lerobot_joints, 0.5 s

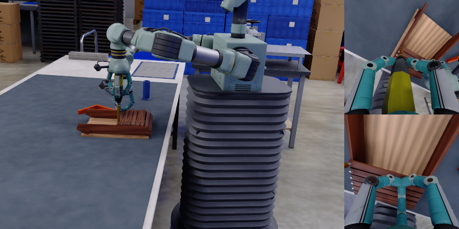R joints 95 13 -104 85 -107 86 -24, 527 5 72, 1 10 -99, -34 -94 -10, 0, tips 0 -6 132, 5 2 132, -6 4 132. L joints 107 28 -100 89 -108 106 -9, 538 134 193, 0 -2 -100, 82 -57 1, 27, tips 0 20 145, 20 -12 145, -18 -11 144. Torso joints 273. Base. Camera 491 1696 652, -11 -94 -33, -99 10 5
{"right_j1.pos": 95.4, "right_j2.pos": 12.6, "right_j3.pos": -103.9, "right_j4.pos": 84.8, "right_j5.pos": -107.0, "right_j6.pos": 85.7, "right_j7.pos": -24.5, "right_grip.pos": 0, "right_thumb_x.pos": 0.0, "right_thumb_y.pos": -6.0, "right_thumb_z.pos": 131.7, "right_index_x.pos": 5.5, "right_index_y.pos": 2.4, "right_index_z.pos": 131.6, "right_middle_x.pos": -6.1, "right_middle_y.pos": 3.9, "right_middle_z.pos": 132.1, "left_j1.pos": 107.2, "left_j2.pos": 27.8, "left_j3.pos": -100.3, "left_j4.pos": 88.6, "left_j5.pos": -108.2, "left_j6.pos": 105.6, "left_j7.pos": -9.0, "left_grip.pos": 19, "left_thumb_x.pos": 0.0, "left_thumb_y.pos": 20.5, "left_thumb_z.pos": 144.7, "left_index_x.pos": 19.5, "left_index_y.pos": -12.0, "left_index_z.pos": 145.2, "left_middle_x.pos": -17.8, "left_middle_y.pos": -11.4, "left_middle_z.pos": 144.3, "t1.pos": 272.8, "forward.pos": 0.0, "left.pos": 0.0, "turn_left.pos": 0.0}

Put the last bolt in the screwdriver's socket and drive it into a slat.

{"right_j1.pos": 95.4, "right_j2.pos": 12.6, "right_j3.pos": -103.9, "right_j4.pos": 84.8, "right_j5.pos": -107.0, "right_j6.pos": 85.7, "right_j7.pos": -24.5, "right_grip.pos": 0, "right_thumb_x.pos": 0.0, "right_thumb_y.pos": 0.9, "right_thumb_z.pos": 126.6, "right_index_x.pos": -4.3, "right_index_y.pos": -2.6, "right_index_z.pos": 124.3, "right_middle_x.pos": 3.9, "right_middle_y.pos": -2.3, "right_middle_z.pos": 124.0, "left_j1.pos": 107.0, "left_j2.pos": 27.8, "left_j3.pos": -100.3, "left_j4.pos": 88.8, "left_j5.pos": -108.4, "left_j6.pos": 105.4, "left_j7.pos": -8.7, "left_grip.pos": 9, "left_thumb_x.pos": 2.0, "left_thumb_y.pos": 0.6, "left_thumb_z.pos": 134.7, "left_index_x.pos": -14.9, "left_index_y.pos": 8.1, "left_index_z.pos": 117.7, "left_middle_x.pos": 9.2, "left_middle_y.pos": -2.3, "left_middle_z.pos": 128.3, "t1.pos": 272.9, "forward.pos": 0.1, "left.pos": 0.2, "turn_left.pos": 0.0}
